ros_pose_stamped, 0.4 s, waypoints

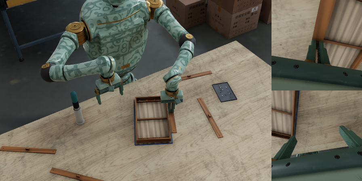R 479 -240 221, 0 0 -100, 1 -100 0, 110. L 601 40 78, 6 -5 -100, -45 -89 2, 7. Base. Camera 1586 -628 1374, -65 31 -69, 48 88 -5
right_pose: {position: {x: 0.4793, y: -0.2398, z: 0.2209}, orientation: {x: -1.000, y: -0.004, z: 0.002, w: 0.002}}
right_gripper: {position: 0.1100}
left_pose: {position: {x: 0.6008, y: 0.0399, z: 0.0782}, orientation: {x: 0.972, y: -0.233, z: 0.035, w: 0.017}}
left_gripper: {position: 0.0066}
base: {forward: 0.0000, left: 0.0000, turn_left: 0.000}

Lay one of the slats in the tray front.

right_pose: {position: {x: 0.4792, y: -0.2390, z: 0.2213}, orientation: {x: -1.000, y: -0.004, z: 0.002, w: 0.001}}
left_pose: {position: {x: 0.6007, y: 0.0405, z: 0.0785}, orientation: {x: 0.972, y: -0.233, z: 0.035, w: 0.017}}
left_gripper: {position: 0.0002}
base: {forward: -0.0186, left: -0.0349, turn_left: 0.003}
